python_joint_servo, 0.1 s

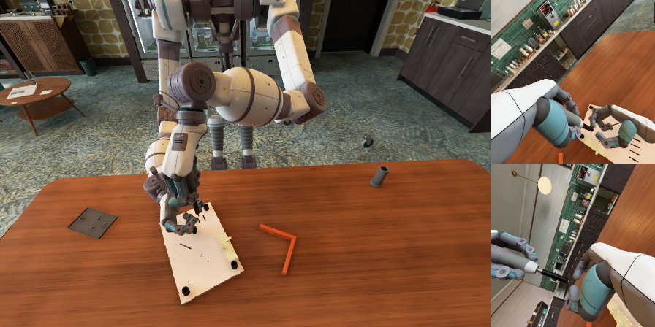R joints 19 11 -7 83 114 -32 0, 736 -85 933, 26 94 21, 97 -25 -7, 4, tips 24 41 133, 26 76 135, 9 55 89. L joints 64 11 -51 93 26 -94 35, 737 -86 1059, -4 10 -99, -96 27 7, 18, tips 22 -38 152, 34 -79 154, 9 -74 154. Torso joints 555. Base. Camera 1112 38 1487, -73 3 -68, 5 100 -2
right.servo_j([0.333, 0.189, -0.129, 1.442, 1.993, -0.566, 0.002])
right.gripper.move(0.004)
right.move_thumb(0.024, 0.041, 0.133)
right.move_index(0.026, 0.076, 0.135)
right.move_middle(0.009, 0.055, 0.089)
left.servo_j([1.121, 0.196, -0.888, 1.629, 0.455, -1.646, 0.618])
left.gripper.move(0.018)
left.move_thumb(0.022, -0.038, 0.152)
left.move_index(0.034, -0.079, 0.154)
left.move_middle(0.009, -0.074, 0.154)
torso.move(0.555)
base.move(0.000, 0.000, 0.000)

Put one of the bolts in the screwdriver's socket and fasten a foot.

right.servo_j([0.333, 0.189, -0.130, 1.443, 1.992, -0.565, 0.004])
right.move_thumb(0.025, 0.041, 0.133)
right.move_index(0.027, 0.077, 0.135)
right.move_middle(0.009, 0.054, 0.091)
left.servo_j([1.121, 0.196, -0.887, 1.630, 0.455, -1.647, 0.618])
left.gripper.move(0.003)
left.move_thumb(0.027, -0.070, 0.140)
left.move_index(0.030, -0.054, 0.144)
left.move_middle(0.009, -0.067, 0.152)
